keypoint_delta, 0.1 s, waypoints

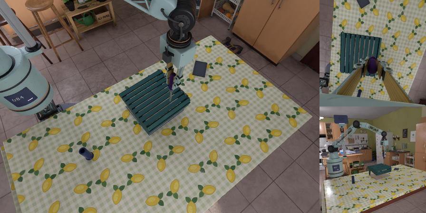R 63 676 522, -2 100 -1, 62 1 -79, 30. Base. Camera 1050, 0 87 50, 100 0 0

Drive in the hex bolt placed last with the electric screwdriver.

R557503534524501479486500526 B500500500
